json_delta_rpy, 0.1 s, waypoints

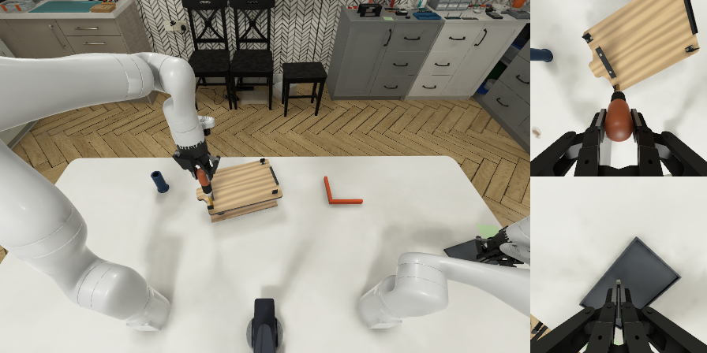R 203 -721 805, 0 0 -100, 57 82 0, 2. L 379 183 1032, 1 -2 -100, -21 -98 2, 34. Camera -84 -1 1581, 63 -1 -77, -1 -100 0

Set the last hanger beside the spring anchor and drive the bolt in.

{"right": {"position": {"x": 0.1, "y": 0.2, "z": -0.1}, "grip": 0.00}, "left": {"position": {"x": 0.2, "y": -0.1, "z": 2.2}, "rotation": {"roll": 0.0, "pitch": 0.0, "yaw": -2.0}, "grip": 0.00}}
